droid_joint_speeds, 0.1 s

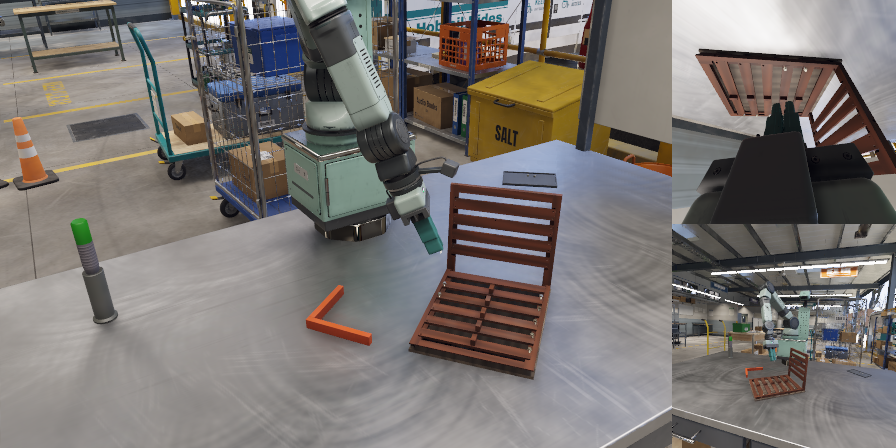R joints 42 42 32 131 29 2 78, 404 -48 138, 27 30 -91, -80 59 -4, 6. Camera 1164 -625 656, -80 40 -44, 47 88 -6

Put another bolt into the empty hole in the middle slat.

[-0.42, 0.38, -0.46, -0.25, 0.32, -0.30, 0.28, 0.96]
